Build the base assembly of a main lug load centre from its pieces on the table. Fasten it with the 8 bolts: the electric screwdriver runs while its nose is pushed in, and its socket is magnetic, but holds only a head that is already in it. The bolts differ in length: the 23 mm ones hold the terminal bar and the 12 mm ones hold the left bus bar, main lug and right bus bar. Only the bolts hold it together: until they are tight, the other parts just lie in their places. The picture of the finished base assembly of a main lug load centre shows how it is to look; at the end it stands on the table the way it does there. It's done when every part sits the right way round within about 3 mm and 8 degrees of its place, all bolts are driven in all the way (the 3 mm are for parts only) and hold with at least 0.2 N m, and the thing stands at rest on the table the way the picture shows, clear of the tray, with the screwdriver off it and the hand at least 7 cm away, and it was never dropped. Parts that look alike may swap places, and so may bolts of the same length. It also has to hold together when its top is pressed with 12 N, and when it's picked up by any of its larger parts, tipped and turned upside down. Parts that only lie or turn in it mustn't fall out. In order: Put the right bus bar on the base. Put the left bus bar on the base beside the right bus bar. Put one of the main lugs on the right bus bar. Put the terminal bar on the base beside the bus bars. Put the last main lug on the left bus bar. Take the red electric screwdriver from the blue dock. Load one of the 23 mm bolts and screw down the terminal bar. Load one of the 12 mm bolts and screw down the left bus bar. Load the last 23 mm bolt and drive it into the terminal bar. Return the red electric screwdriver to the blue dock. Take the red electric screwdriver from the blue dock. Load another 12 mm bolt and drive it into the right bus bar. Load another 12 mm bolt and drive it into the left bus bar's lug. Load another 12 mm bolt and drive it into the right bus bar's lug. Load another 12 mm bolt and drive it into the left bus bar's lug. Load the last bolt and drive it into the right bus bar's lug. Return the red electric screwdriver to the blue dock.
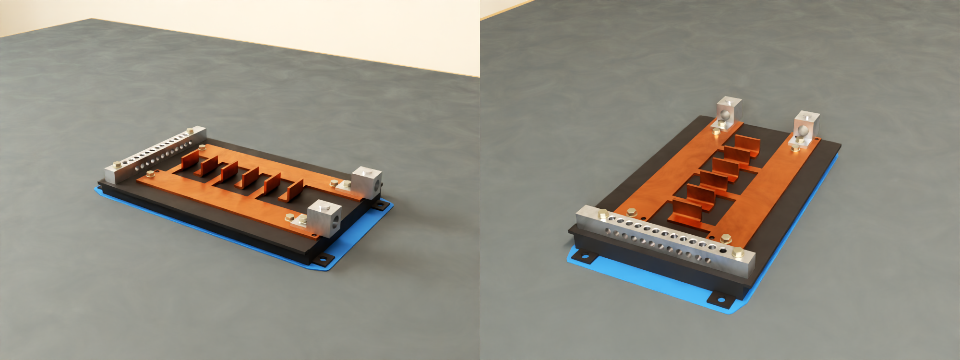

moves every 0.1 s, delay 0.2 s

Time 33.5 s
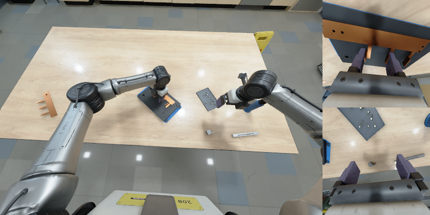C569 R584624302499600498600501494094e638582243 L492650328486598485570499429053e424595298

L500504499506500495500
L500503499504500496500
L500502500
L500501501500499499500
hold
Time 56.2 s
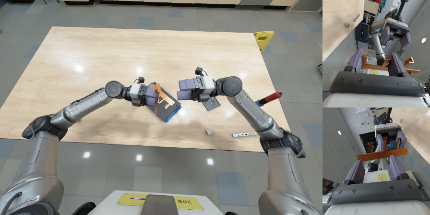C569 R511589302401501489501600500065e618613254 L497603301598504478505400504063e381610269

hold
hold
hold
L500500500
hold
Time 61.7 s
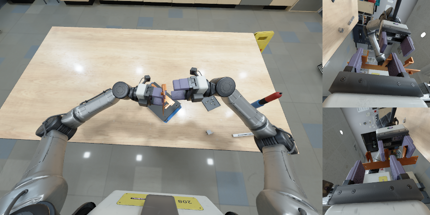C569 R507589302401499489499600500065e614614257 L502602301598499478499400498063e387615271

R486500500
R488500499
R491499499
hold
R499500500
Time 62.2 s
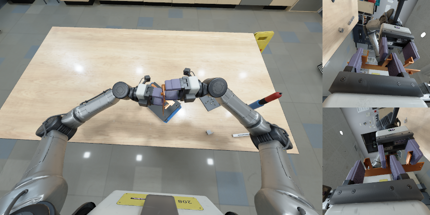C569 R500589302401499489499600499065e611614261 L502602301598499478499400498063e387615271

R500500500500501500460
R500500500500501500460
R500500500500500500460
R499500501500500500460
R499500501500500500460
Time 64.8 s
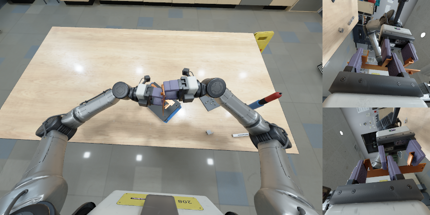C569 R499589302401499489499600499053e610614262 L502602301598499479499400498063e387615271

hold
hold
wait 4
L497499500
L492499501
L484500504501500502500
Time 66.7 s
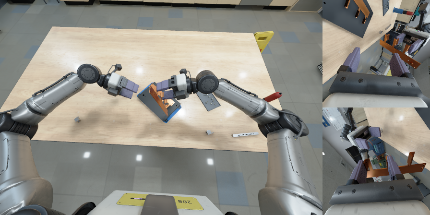C569 R496603309408538495538591485053e611599271 L463611314580557482555418487076e368592266

R492531517493511472500 L446514521507500532500
R492531517494512472500 L446515520506500532500
R492530516495513473500 L447515520506500532500
R493529516496514473500e460479522 L452512519506500529500
R493528516497514473500 L459509516505501525500
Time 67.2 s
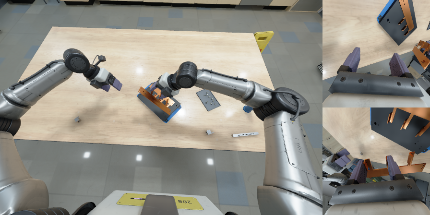C569 R492620318438578503572559463053e598584285 L435618325536593491591463480076e365580267

R493527515498514473500 L470506512504501519500
R494526514499514474500 L481505507502500512500
R494525513500514475500 L492502503501500506500
R495525512501513478500 L498501501
R496524509501510483500e461501504
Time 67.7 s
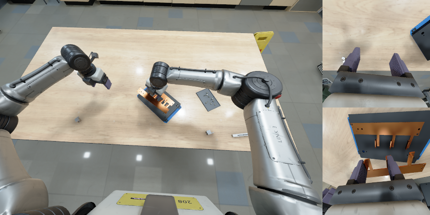C569 R491636324480597510579522443053e575579294 L419625330502600497598497478076e367580268

R497523506501507488500 Le500497501
R499520503501504493500
R500517501
R500513500
R500509500
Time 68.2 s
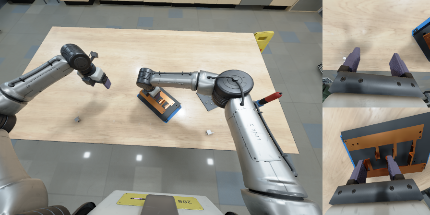C569 R489645329510599513572501431053e556577297 L417621332500600498598499478076e366575269

hold
hold
hold
hold
hold
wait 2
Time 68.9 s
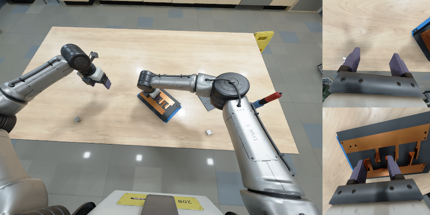C569 R489649329510599513572501431053e555580296 L417622332501600498598499478076e366576269

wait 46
R500500500
R500501500500500499500
hold
R499501500
R500501501501501499500
R500501501
R500501500
R500501500
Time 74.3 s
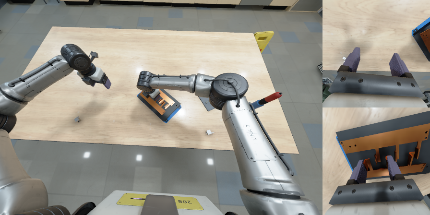C569 R489650330512598513572501430053e554580296 L417622332501600498598499478076e366576269

R500501500
R499501500
R499501499
R499501499
R499501499
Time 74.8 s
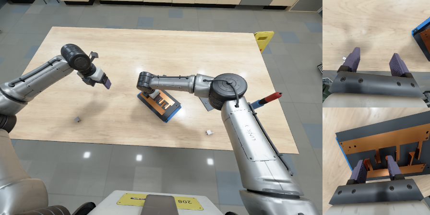C569 R489650330512598514571501430053e553580296 L418622332501600498598499478076e366576269

R498500499
R499501499498500501500
R499502500495500504500
R500504501493499507500
R500505501493499508500
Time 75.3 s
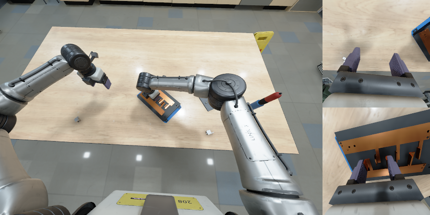C569 R488651329512598513571501430053e553581296 L418622332501600498598499478076e366576269

R500504501493500507500
R499504501494500505500
R499503501497500503500
R499501501499499502500
R499500501
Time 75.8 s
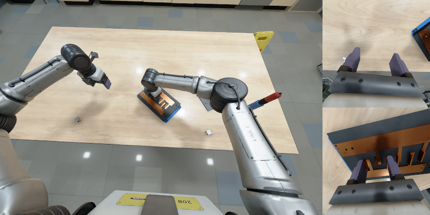C569 R489654330500600501571501430053e557585295 L418622332501600498598499478076e365576269

R499500500
hold
R499500499500501500500
R499500499500502500500
hold
R500500500
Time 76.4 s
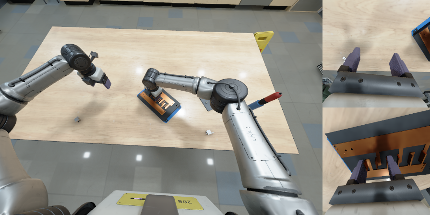C569 R489654330498600500572501430053e558586295 L418622332501600498598499478076e366576269

R500500500500500500500
R500501500
hold
R500501500
hold
R500501500
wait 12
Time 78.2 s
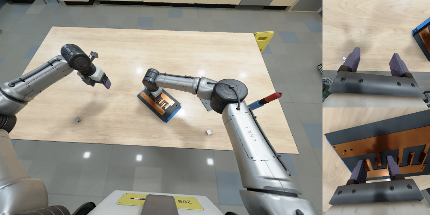C569 R489654330499600500572501430053e558586295 L417622332501600498598499478076e366576269

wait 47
R500501500500500500514
R500501500500500500509
hold
hold
hold
hold
hold
hold
L503501499500502500462
R500499500 L509502497499504500500
R500496500 L518503493498509500500
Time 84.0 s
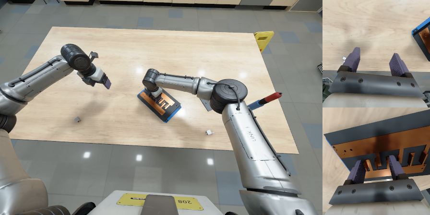C569 R489655330499600500572501430062e558586295 L418622332501600498598499478076e366576269

R500492500 L528504490498514499500
R503485500 L537506487497518498500
R508478499e510484503 L544508483496521497500
R516474499 L549509481496524497500
R525473498 L550510481496525496500
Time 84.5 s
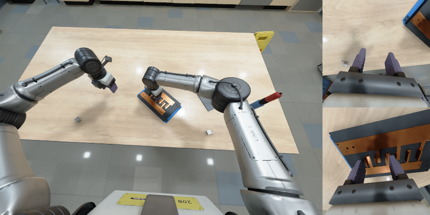C569 R489650330499600500572501430062e559584295 L431624327501600493590496456046e370578273

R534474497 L550509480496525496500
R542475497499500500500 L548508480496524495500
R547476496e545482492 L549508480496524495500e528508519
R549477495 L549510482497524494500
R548476495 L549509483497524494500
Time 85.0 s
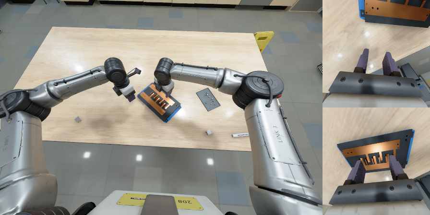C569 R504637329498600500572501430062e575576295 L455628318504599486564487424038e382583283

R546476496 L548508483497524494500
R546476497 L547507483497524493500
R546476496 L547508482497524493500
R547476495e538484478 L548509482497524492500e539510513
R548476495499500500500 L550509481498524492500
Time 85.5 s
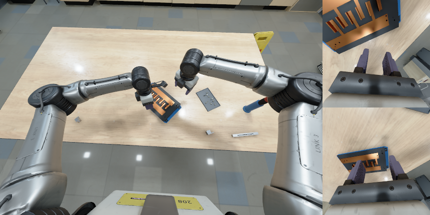C569 R532626325498600500571501430062e599571286 L485637306507597477518476404038e401592291

R548476496 L550508482498523492500
R549477497 L551508481498523491500
R549478497 L549509481498523490500
R549477497e527489472 L548509480499523490500
R547477496 L548507481499523490500e544509500
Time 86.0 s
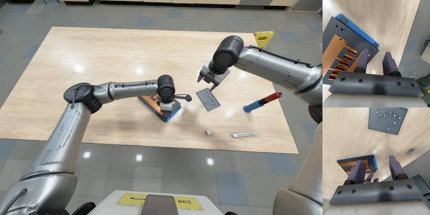C569 R555612324498600500572501430062e617561274 L508638299509595470476473407038e422595298

R547476496 L550506481499523489500
R544476498 L551505483499522489500
R539482498 L550508483499522489500
R529485497 L549506482499522488500
R520489498 L548507481499522488500
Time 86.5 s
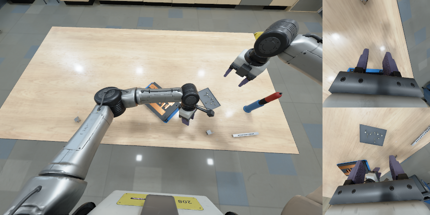C569 R582598322498600499572501430062e630555260 L538642287513592462432481429038e447601297

R512493499 L545507482500520488500
L541507485500517489500
L532506490500513492500e531499488
L521504493500509494500
L511502496501505496500
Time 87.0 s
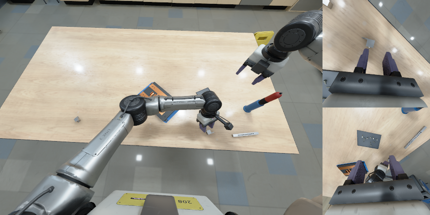C569 R590593321498600499572501430062e633554254 L560645279516588456410495457038e470604289

R499500500500500501500
hold
L500500500500500500500
L500500500
hold
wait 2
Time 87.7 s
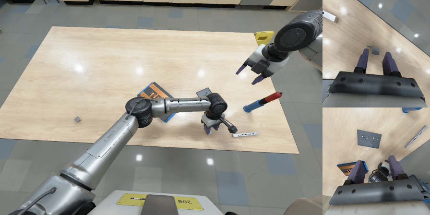C569 R590593321497600499572501430062e633554254 L567646276517588455406501466038e476604287

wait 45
L500501501
L500503501
L499506501
L499510501
L499513501
L500514500
L501513500
